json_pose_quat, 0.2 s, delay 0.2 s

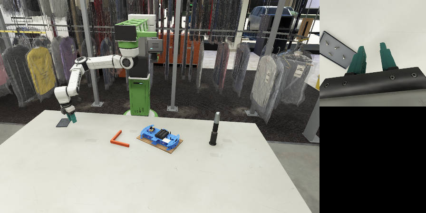R 611 -364 70, -12 8 -99, 55 84 0, 34. Base. Camera 1755 318 810, -88 -5 -46, -7 100 2
{"arm": {"position": [0.611, -0.364, 0.070], "rotation": [0.069, -0.286, -0.956, -0.020], "gripper": 0.034}, "base": [0.000, 0.000, 0.000]}

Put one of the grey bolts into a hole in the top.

{"arm": {"position": [0.579, -0.454, 0.062], "rotation": [0.113, -0.169, -0.979, -0.012], "gripper": 0.012}}
